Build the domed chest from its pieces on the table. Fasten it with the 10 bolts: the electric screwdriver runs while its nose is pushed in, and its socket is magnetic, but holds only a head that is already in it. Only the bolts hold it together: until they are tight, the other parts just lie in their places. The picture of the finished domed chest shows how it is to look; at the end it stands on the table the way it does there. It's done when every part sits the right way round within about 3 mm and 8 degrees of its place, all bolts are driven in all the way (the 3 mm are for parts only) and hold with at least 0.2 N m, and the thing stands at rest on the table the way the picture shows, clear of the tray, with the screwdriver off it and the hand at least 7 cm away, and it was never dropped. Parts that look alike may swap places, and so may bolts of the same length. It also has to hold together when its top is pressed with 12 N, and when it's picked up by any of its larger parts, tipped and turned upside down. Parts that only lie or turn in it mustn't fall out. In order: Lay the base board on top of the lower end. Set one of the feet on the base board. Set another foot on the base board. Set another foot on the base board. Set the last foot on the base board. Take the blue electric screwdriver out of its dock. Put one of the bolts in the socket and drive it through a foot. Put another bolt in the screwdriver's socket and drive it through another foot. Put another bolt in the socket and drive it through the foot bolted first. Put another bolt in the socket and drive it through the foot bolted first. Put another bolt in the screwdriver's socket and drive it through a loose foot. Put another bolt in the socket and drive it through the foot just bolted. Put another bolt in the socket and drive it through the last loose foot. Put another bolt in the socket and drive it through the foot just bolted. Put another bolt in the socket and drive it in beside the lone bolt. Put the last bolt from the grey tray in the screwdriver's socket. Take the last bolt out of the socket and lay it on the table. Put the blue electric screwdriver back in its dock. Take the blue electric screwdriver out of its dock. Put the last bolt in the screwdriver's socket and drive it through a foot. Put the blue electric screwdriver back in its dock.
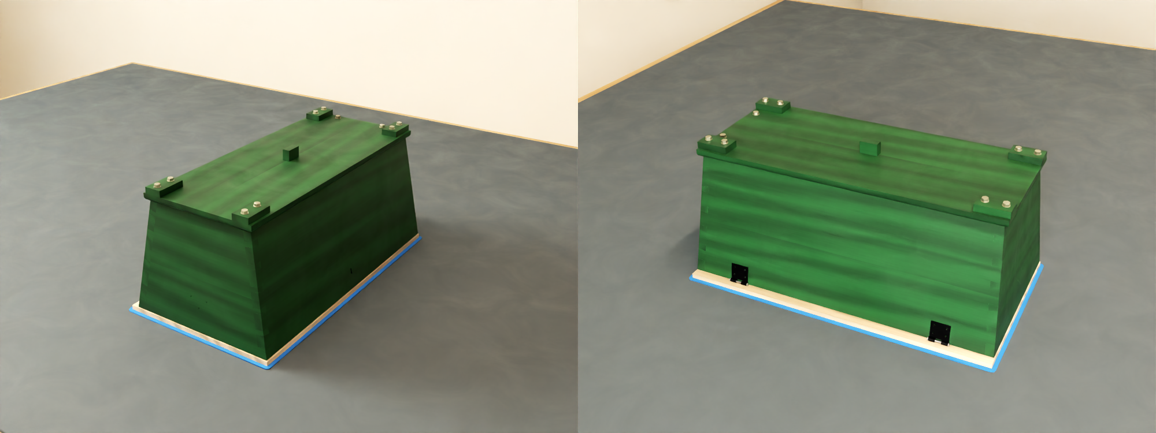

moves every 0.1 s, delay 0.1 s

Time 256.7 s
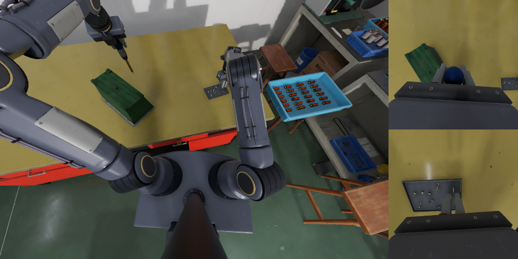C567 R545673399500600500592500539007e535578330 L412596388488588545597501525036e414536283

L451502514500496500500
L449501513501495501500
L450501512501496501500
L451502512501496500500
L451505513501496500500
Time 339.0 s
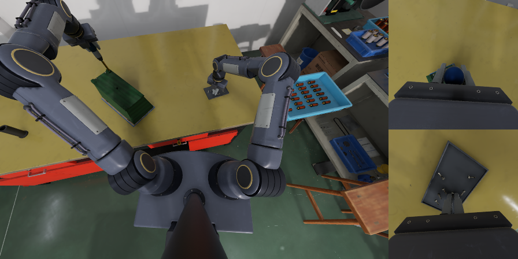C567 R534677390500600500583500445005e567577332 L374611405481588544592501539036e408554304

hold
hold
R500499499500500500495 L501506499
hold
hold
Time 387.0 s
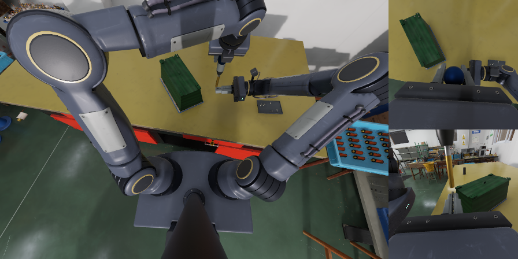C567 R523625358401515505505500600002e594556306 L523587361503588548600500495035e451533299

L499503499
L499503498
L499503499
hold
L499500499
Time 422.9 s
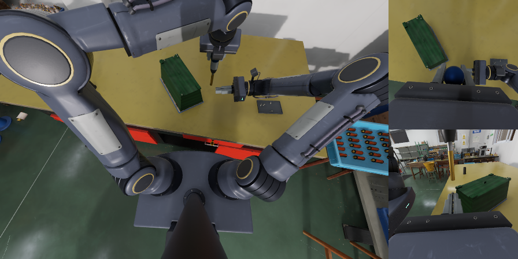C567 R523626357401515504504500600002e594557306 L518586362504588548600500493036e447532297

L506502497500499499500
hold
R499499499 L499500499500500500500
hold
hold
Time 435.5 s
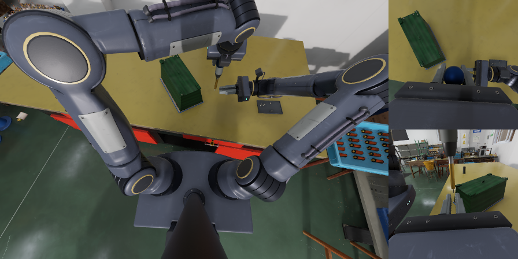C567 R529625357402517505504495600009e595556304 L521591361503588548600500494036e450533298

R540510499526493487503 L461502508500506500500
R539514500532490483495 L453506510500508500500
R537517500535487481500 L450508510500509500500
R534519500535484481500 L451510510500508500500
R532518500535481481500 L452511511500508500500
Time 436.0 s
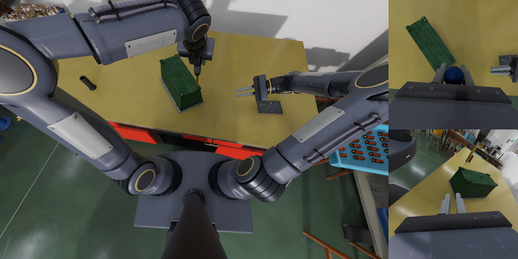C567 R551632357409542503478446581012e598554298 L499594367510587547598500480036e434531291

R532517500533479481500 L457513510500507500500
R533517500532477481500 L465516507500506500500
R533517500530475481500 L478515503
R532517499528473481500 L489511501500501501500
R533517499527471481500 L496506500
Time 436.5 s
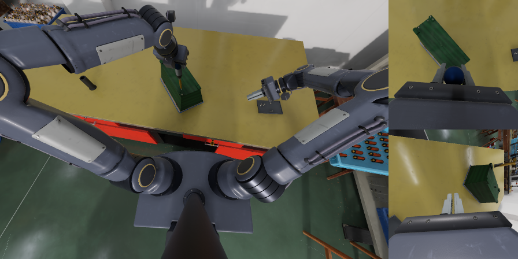C567 R569642358428569502432429521005e600554296 L481603371514587546596500470036e425532285

R533517501525470482500 L499502499
R534516502523468482500
R533515501520466481500
R533515501518465481500
R533515502515464482500
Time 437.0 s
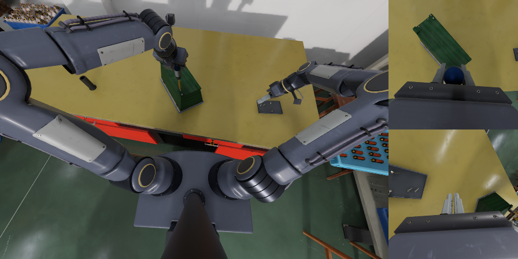C567 R588652359455589501423462448005e601554295 L480604371514588546595501470036e425532285

R533515501513463482500
R533515501511462482500
R533517500508462482500
R531521500505464483500
R525525500503469486500e506513508
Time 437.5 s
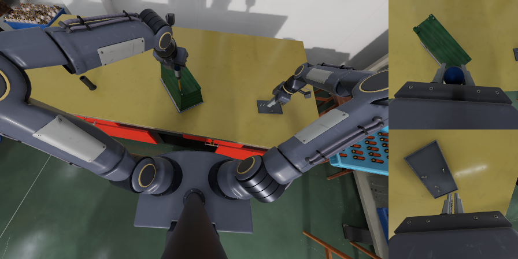C567 R606661360487599499472496404005e602557297 L480604371514588546595501470036e425532285

R517526500502478490500
R510522499501487494500
R505515499501494497500
R501509499
hold
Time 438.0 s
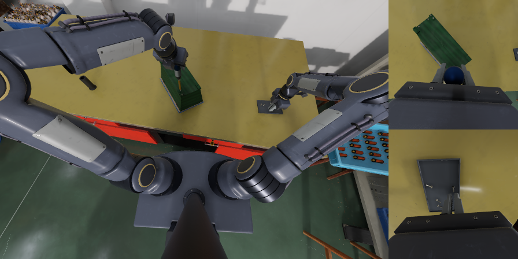C567 R614673360500600500502500400005e605563301 L480604371514588546595501470036e425532285

hold
hold
hold
hold
hold
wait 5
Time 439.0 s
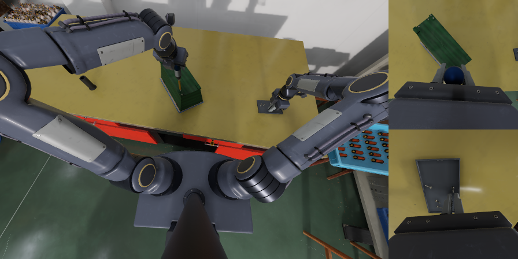C567 R613673360500600500502500400005e605563301 L480604371514588546595501470036e425532285

hold
hold
hold
hold
hold
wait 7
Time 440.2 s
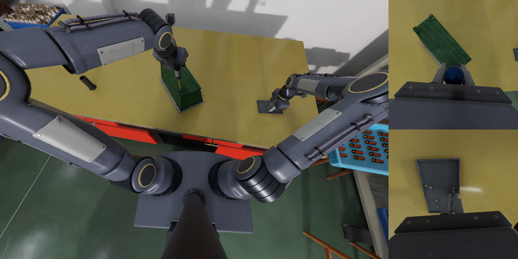C567 R613673360500600500502500400005e605563301 L480604371514588546595501470036e425532285

hold
hold
hold
hold
hold
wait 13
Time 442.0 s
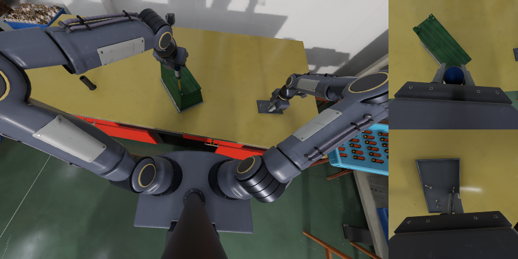C567 R613673360500600500502500400005e605563301 L480604371514588546595501470036e425532285

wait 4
R500500500
R501500499 L499499498
R502501499 L498501498
R503502499500499500500 L498502498
R503503499 L499502499
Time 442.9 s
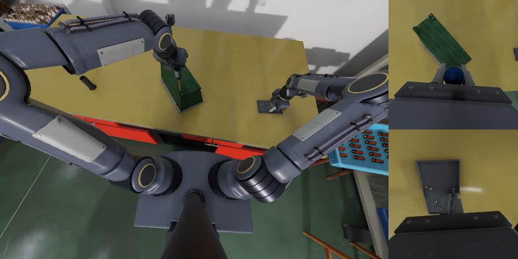C567 R614674360500600500502500400005e605563301 L480605371514588546595501470036e425532285

R502504499 L499502499
R501504499 L499502499
R500504499 L499501499
R499503499 L499500499
R499502499 L499500499
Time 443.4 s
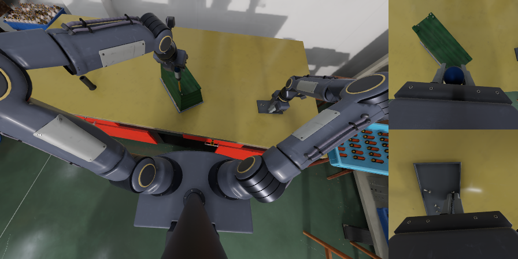C567 R615676360500600500502500400005e606565302 L480606371514588546595501470036e425532286

L499500500
L499500500
L500500500
L500500499
L500500499
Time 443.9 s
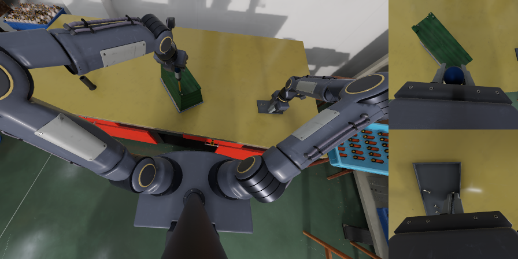C567 R615677360500600500502500400005e606566302 L480607372514588546595501470036e425532286

L499500498
hold
L499500499
hold
hold
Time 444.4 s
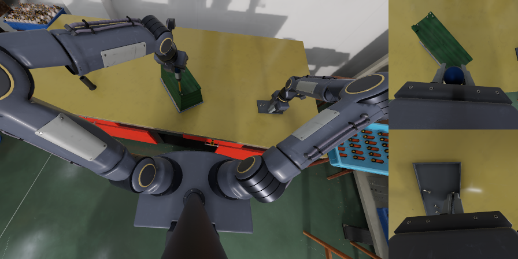C567 R615677360500600500502500400005e606565302 L480607371514588546595501470036e425532286

hold
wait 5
L499501499
L499504499
L499506499
L499505499
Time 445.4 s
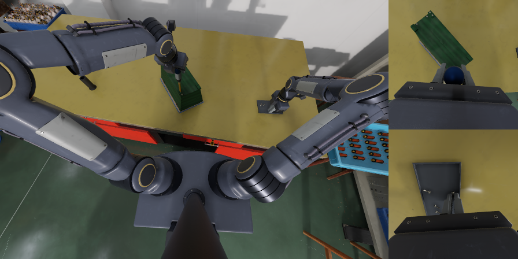C567 R615677360500600500502500400005e606565302 L480609371514588546595500470036e425532287

L499506499
hold
L499504499
hold
hold
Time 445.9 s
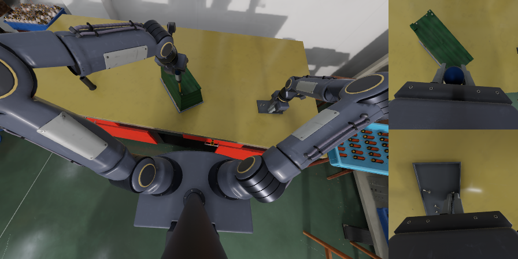C567 R616675356500600500502500400005e607564298 L481608369514588546595501469036e426530285

hold
hold
L499505499
hold
hold
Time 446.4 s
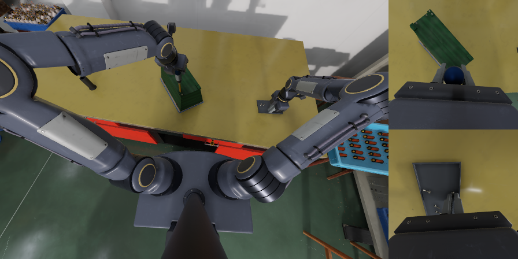C567 R616675356500600500502500400005e607564298 L481608369514588546595501469036e426530285

L499505499
hold
hold
L499505499
hold
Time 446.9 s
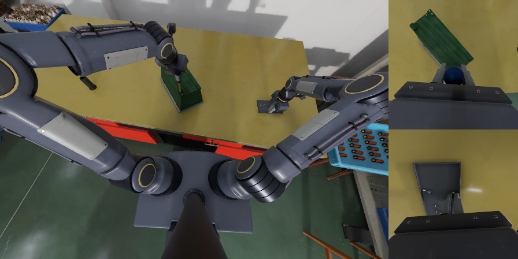C567 R616675356500600500502500400005e607564298 L481609369514588546595501469036e426530285

L499505500500501499500
hold
L500505499
hold
R499500499500499500495
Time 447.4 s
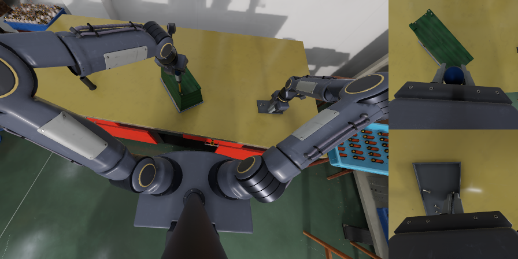C567 R616675356500600500502500400005e607564298 L481609369515588546595501469036e426531285

hold
R499500499500500500500 L499505499
hold
hold
hold
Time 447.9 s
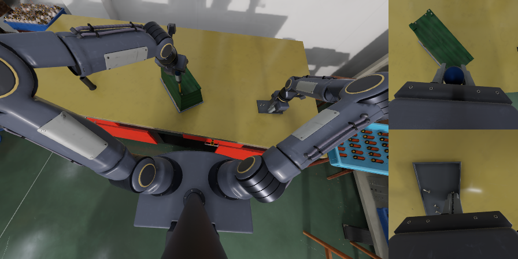C567 R616675356500600500502500400002e607564298 L481609369515588546595500469036e426531285

R499496500 L500505499
R498490500500502500500
R493480500500507503500
R485471499499514507500
R476468498498524511500 L499505499
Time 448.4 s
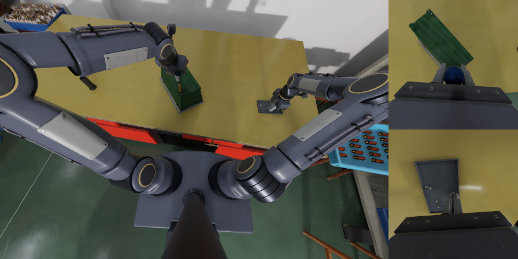C567 R614669356497600500494500400002e606561297 L481609369515588546595500469036e426531285

R467471498496533514500
R461475498494538517500
R458479498491540518500 L500505499
R459481498488540519500
R461483499486538519500
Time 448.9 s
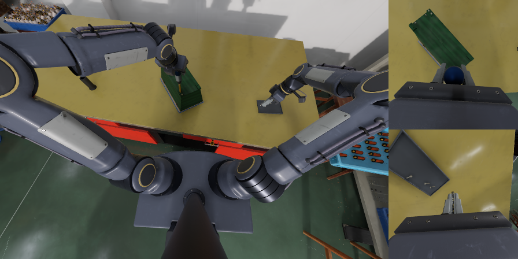C567 R595655355468595501436479426002e603554292 L481609369515588546595501469036e426531286

R462482499484536519500 L499505499
R460481498480536519500
R460481498478534519500 L500505499
R460481499476533519500
R461481499474531519500 L500506499
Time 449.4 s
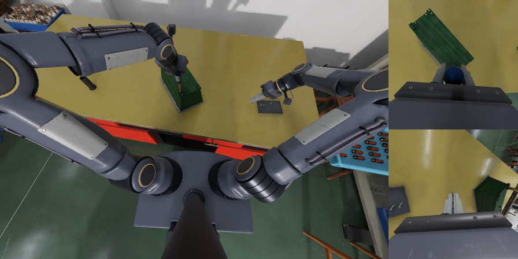C567 R574645355438578502422438493002e601552292 L481610369515588546595500469036e426531286

R461480499471530520500
R462481499470527520500
R462480499468524520500
R462479498466522519500
R463480496465520519500 L500505499
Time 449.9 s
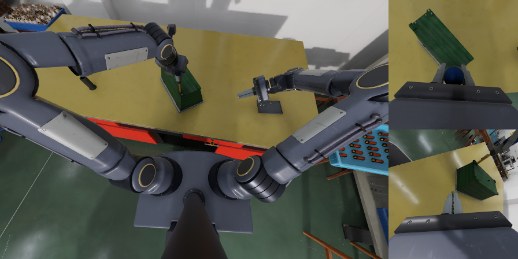C567 R553635355415552503462434565002e599552294 L481610369515588546595501469036e426531286

R462480496464518520500
R460480496462515520500
R462483498466511517500
R464487499472508514500
R470492499481505510500
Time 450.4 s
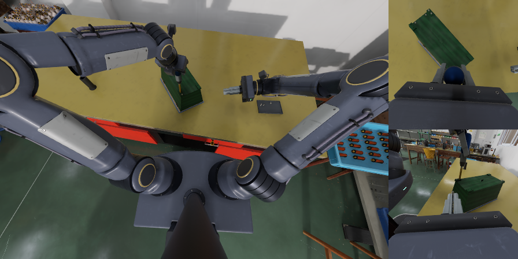C567 R532625354403522505501486599002e597554299 L482610369515588546595500469036e426531286

R479497500490503506500
R489499500496501502500
R496499499
hold
hold
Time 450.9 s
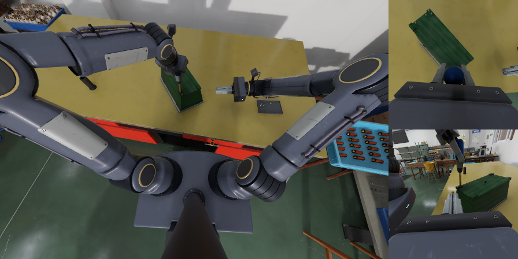C567 R524624354401515505505500600002e595555302 L482610369515588546595500469036e426531286

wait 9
L500502499
L500497499
L503487498500499500500
L508476497501498500500
L516466495501498499500
L524467492500496499500
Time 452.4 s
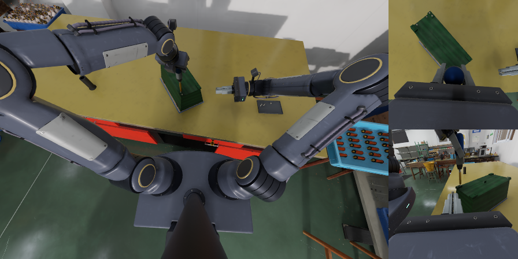C567 R523626357401516504504500600002e595557305 L482606371514587547596501471036e426532286

L533471490500494500500
L540476489500493500500
L543480488500493500500
L543483487500493500500
L542484487500492500500
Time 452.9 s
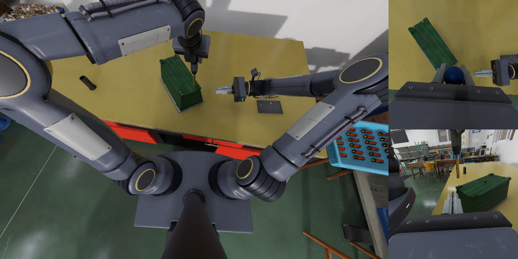C567 R523626357401515504504500600002e595557305 L500592367509588547598500482036e434531290

L540486488501493500500
L534490490501494499500
L527494492500495499500
L517499495500497500500
L507502497
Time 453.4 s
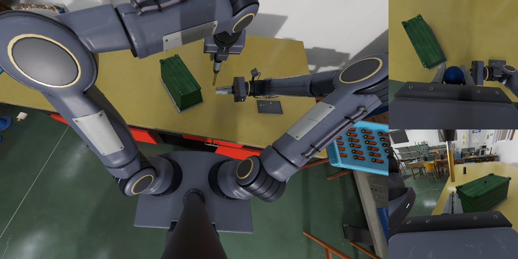C567 R523626357401515504504500600002e595557306 L521586361503588548600499494036e450532296

L502502498
hold
hold
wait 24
L500500499
L500502499
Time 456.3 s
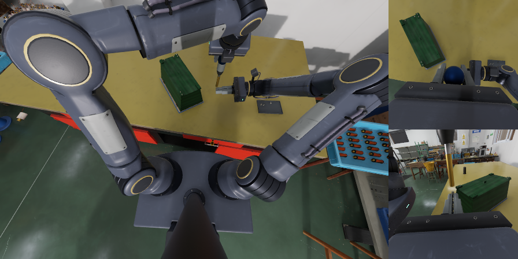C567 R523626357401515504504500600002e595557305 L523587361503587548600500495036e452533297

L500503499
L499503499
L499503498
L499502498
R499499499 L500501499
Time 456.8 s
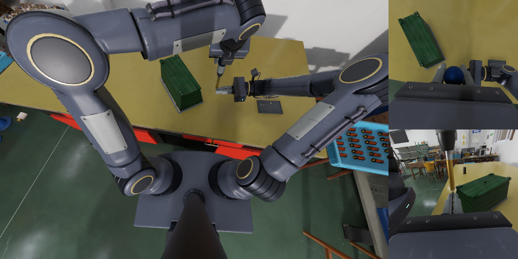C567 R523626357401515504504500600002e595557305 L524589361503587548600500495036e452533297

hold
L499500499
hold
L498499498
hold
